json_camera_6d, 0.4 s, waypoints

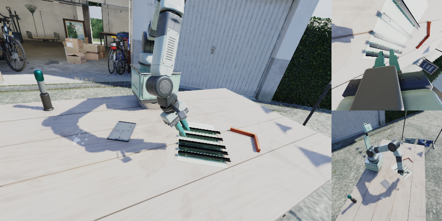R 76 81 620, 44 73 52, 72 -64 29, 16. Camera 451, 11 -88 -47
{"arm": {"position": [0.076, 0.081, 0.620], "rotation": [-0.538, -0.244, 0.807, 0.716, -0.636, 0.286], "gripper": 0.016}}

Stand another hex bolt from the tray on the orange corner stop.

{"arm": {"position": [-0.048, 0.072, 0.618], "rotation": [-0.248, -0.426, 0.870, 0.940, -0.325, 0.108], "gripper": 0.016}}
